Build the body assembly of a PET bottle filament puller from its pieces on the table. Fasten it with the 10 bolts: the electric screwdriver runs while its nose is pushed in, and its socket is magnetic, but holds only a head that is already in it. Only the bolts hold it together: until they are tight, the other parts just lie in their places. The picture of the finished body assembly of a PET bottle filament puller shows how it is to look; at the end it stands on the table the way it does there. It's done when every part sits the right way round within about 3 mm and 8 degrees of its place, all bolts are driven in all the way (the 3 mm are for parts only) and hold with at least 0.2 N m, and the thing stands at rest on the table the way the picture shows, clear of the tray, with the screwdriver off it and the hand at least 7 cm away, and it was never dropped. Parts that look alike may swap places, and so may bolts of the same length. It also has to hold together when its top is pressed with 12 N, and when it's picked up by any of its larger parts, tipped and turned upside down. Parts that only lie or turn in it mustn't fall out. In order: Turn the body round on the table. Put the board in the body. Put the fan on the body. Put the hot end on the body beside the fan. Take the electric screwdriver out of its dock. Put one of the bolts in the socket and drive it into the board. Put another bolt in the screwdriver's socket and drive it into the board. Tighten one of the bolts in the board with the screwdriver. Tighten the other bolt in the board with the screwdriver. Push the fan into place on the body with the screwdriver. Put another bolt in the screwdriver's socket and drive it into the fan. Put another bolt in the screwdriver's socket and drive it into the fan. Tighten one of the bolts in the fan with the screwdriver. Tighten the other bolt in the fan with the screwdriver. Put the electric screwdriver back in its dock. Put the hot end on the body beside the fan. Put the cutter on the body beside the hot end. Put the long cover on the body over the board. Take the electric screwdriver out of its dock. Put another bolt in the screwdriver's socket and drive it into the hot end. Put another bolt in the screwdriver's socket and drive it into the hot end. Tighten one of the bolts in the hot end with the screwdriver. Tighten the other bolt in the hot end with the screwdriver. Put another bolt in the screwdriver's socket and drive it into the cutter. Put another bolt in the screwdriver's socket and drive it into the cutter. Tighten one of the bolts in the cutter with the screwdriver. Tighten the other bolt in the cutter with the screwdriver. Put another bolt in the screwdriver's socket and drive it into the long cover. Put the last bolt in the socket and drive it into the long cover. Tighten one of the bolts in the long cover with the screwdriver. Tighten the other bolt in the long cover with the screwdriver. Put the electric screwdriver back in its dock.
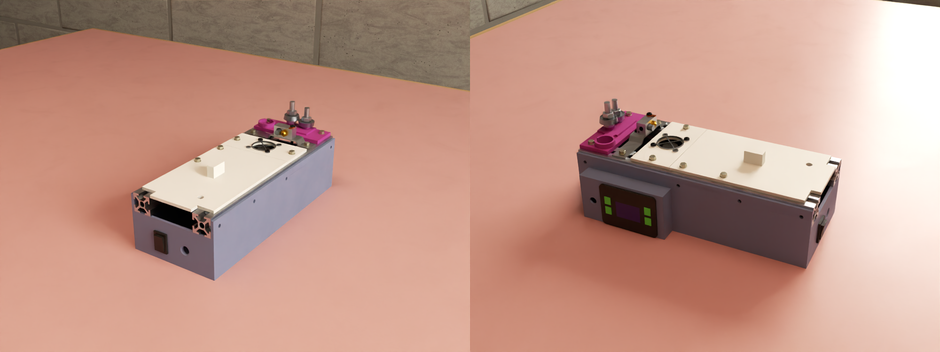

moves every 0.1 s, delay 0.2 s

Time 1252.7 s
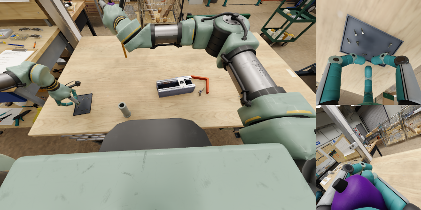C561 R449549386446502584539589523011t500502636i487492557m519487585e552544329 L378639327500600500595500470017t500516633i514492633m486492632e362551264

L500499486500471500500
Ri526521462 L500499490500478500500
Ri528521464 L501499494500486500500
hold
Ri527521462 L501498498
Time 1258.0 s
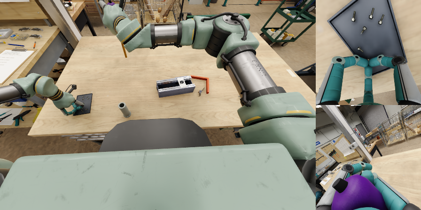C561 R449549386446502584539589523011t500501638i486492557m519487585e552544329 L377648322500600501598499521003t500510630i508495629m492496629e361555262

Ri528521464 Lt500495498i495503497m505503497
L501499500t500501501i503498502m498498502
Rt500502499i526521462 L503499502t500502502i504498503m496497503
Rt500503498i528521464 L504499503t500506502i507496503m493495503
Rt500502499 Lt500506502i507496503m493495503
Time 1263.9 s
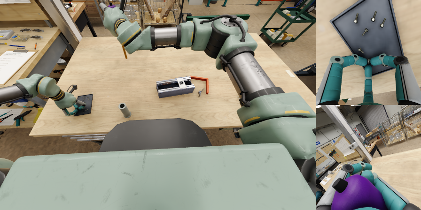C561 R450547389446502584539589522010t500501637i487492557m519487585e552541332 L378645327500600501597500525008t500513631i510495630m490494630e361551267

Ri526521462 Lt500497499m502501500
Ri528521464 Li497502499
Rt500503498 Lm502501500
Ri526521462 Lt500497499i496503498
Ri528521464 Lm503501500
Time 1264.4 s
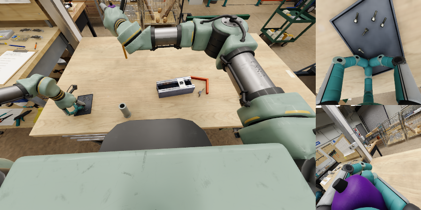C561 R450547389446502584539589522010t500501638i486492557m519487585e552541332 L378645327500600501597500525001t500510630i507496629m493496628e361551267

hold
Ri527521462 Lt500497499i496504497m503501499
Ri528521464 Lt500499500i498501499m501500500
hold
Ri526521462
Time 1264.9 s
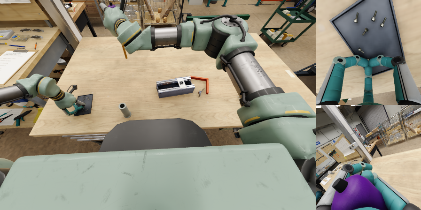C561 R450547389446502584539589522011t500502637i486492557m519487585e552541332 L378645327500600501597500525000t500509630i507496630m494497629e361551267

Ri528521464
Lm501501500
Ri526521462
Ri528521464
hold
Ri527521462
Rt500503498i528521464
Rt500503499
Ri526521462
Ri528521464
Li497501499
Ri526521462
Ri528521464
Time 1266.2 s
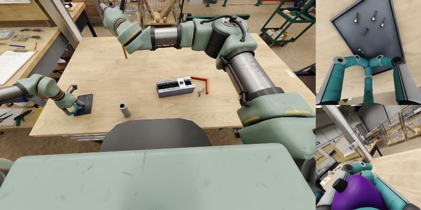C561 R450547389446502584539589522011t500502637i486492557m519487585e552541332 L378645327500600501597500525000t500509631i507496630m494497630e361551267

Lt500498500m502501499
Ri526521462
Ri528521464
hold
Ri526521462
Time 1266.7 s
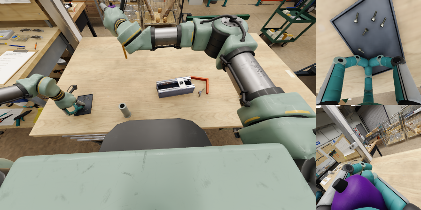C561 R450547389446502584539589522011t500502637i486492557m519487585e552541332 L378645327500600501597500525000t500509631i507496631m494496630e361551267

Rt500502499i528521464
Rt500503498
Rt500502499i526521462 L501500498
Rt500503498i528521464 L501494498
L502486499
Rt500502499i526521462 L506474501501501498500t500498499i497502498
Ri528521464 L511465504503503495500m502501499
L523464507507508488500
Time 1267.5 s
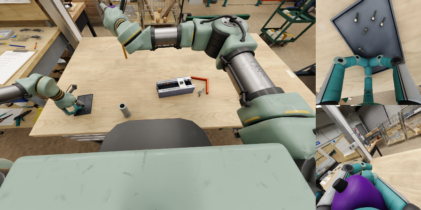C561 R450547389446502584539589522011t500502637i487492557m519487585e552541332 L378644327500600500597500525000t500508631i507496631m494496630e361551266

Ri527521462 L536468512511513481500
Ri528521464 L545471517516516477500
Rt500503498 L549473520518516475500
Ri526521462 L550473520520516475500
Ri528521464 L551473520521515476500
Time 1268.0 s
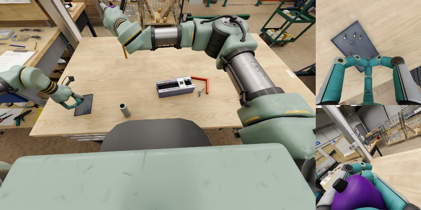C561 R450546389446502584539589522010t500501637i486492557m519487585e552541332 L393628333525596513596474506000t500508631i507496631m494496630e359548260

L553474519522514477500
Ri527521462 L554474520523513477500
Ri528521464 L554475520525513477500
L553475520526512478500
Ri526521462 L553476520527510479500e507522515
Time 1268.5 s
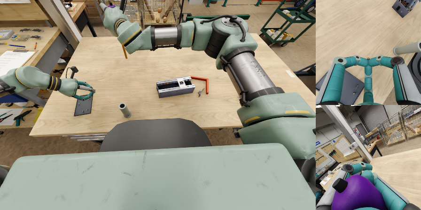C561 R450547389446502584539589522011t500502636i486492557m519487585e552541332 L415617341559575530581446475000t500508631i507496631m494496630e359551259

Ri528521464 L554476520528508479500
L554476520529506479500
Ri527521462 L555476520529505480500
Rt500503499i528521464 L553477520528504481500e525565517
L552479520526503482500e534573516
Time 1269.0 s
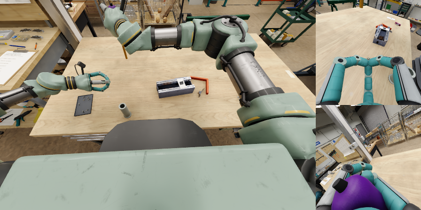C561 R450547389446502584539589522011t500502636i486492557m519487585e552542332 L442605352585531542552442437000t500508631i507496631m494496630e364567267

Ri526521462 L546486518519501487500e536566516
Ri528521464 L541491517511500492500e534549517
L532496514505499497500
Ri527521462 L525498510e521521514
Ri528521464 L515498506
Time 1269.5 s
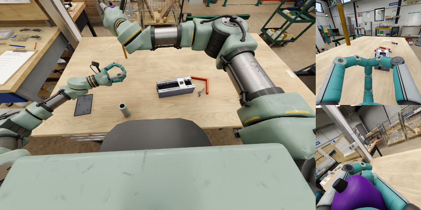C561 R450547389446502584539589522011t500502637i486492557m519487585e552541332 L462597360590500544539455420000t500508631i507496631m494496630e375589272

hold
Ri526521462
Ri528521464
hold
Ri526521462
Ri528521464
